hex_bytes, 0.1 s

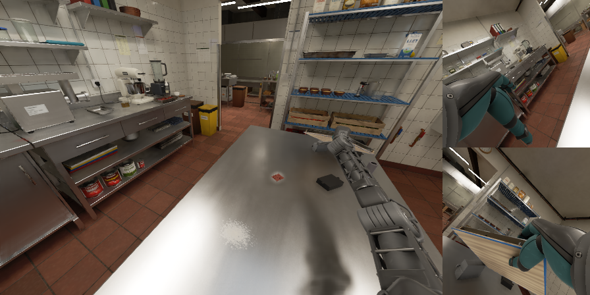R 667 379 766, 49 63 60, 38 -78 50, 19, tips 14 29 124, 20 64 126, 3 63 125, -14 61 122. L -460 451 25, -21 87 45, 35 50 -79, 96, tips 15 12 123, 22 -106 124, 4 -106 125, -12 -107 122. Base. Head -46 30. Camera 1351, 0 51 86, 100 0 0

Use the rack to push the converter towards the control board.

8008008007B37FF7F1F437FC80E7FD800800800800800800800800800800800800800800800010800800800800800800800800800800800800800800800800800
